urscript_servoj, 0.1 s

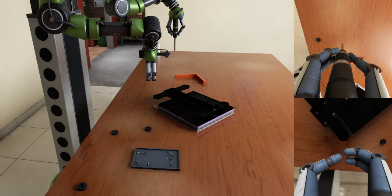R joints -24 -12 100 38 -85 92, 334 -41 127, 2 -4 -100, 34 -94 5, 5, tips 0 -11 129, 12 11 130, -12 11 130. L joints 56 -5 109 31 -80 123, 343 522 229, -1 6 -100, 100 -2 -1, 20, tips 0 19 145, 12 -17 146, -12 -19 146. Torso joints 798. Base. Camera 600 -1011 511, -25 87 -42, 96 27 -2
servoj([-0.4184, -0.2125, 1.7414, 0.6549, -1.4915, 1.5994]) # right
rq_move(246) # right
set_thumb([0.000, -0.011, 0.129]) # right
set_index([0.012, 0.011, 0.130]) # right
set_middle([-0.012, 0.011, 0.130]) # right
servoj([0.9823, -0.0802, 1.9078, 0.5468, -1.3980, 2.1387]) # left
rq_move(215) # left
set_thumb([0.000, 0.019, 0.145]) # left
set_index([0.012, -0.017, 0.146]) # left
set_middle([-0.012, -0.019, 0.146]) # left
set_torso([0.798])
set_base([0.000, 0.000, 0.0000])

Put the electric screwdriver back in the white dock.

servoj([-0.4200, -0.2111, 1.7387, 0.6540, -1.4914, 1.6000]) # right
rq_move(245) # right
set_thumb([0.000, -0.011, 0.128]) # right
set_index([0.012, 0.010, 0.130]) # right
set_middle([-0.012, 0.010, 0.130]) # right
servoj([1.1279, -0.0215, 1.8770, 0.5028, -1.3650, 2.2309]) # left
rq_move(245) # left
set_thumb([0.000, -0.012, 0.129]) # left
set_index([0.012, 0.004, 0.137]) # left
set_middle([-0.012, 0.008, 0.133]) # left
set_base([0.000, 0.000, -0.0001])
